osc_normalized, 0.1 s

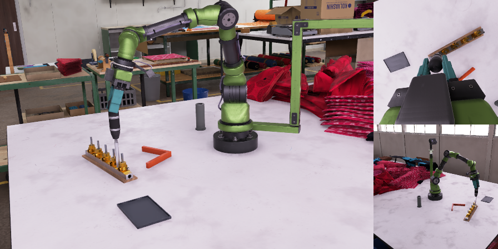R 379 -289 235, 21 -25 -94, -76 -65 0, 33. Camera 1451 399 540, -89 -36 -29, -37 93 -4

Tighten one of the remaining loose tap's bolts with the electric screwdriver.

[-0.002, -0.002, -0.009, 0.000, 0.000, 0.000, 1.00]
